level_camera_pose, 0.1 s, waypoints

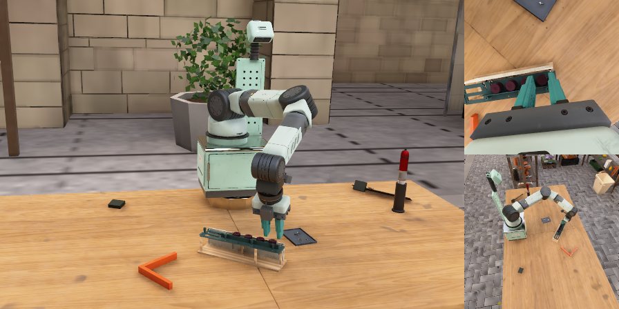R 136 591 1348, 13 95 29, 91 0 -42, 28. Camera 693, 1 26 97, 100 -3 0
R534648587513595529591500458028

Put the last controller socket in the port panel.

R534650587513595529591500458028
